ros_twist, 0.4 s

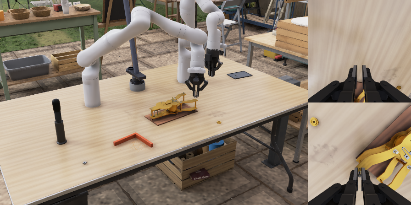R 453 115 115, 2 -1 -100, -66 -75 0, 6. L 365 293 170, 0 -1 -100, 97 26 0, 10. Camera 1775 -952 876, -77 47 -44, 52 85 -1

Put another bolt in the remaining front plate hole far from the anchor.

right_twist: {linear: {x: 0.001, y: 0.001, z: -0.015}, angular: {x: 0.00, y: -0.01, z: 0.00}}
right_gripper: {position: 0.000}
left_twist: {linear: {x: 0.000, y: 0.000, z: 0.000}, angular: {x: 0.00, y: 0.00, z: 0.00}}
left_gripper: {position: 0.010}
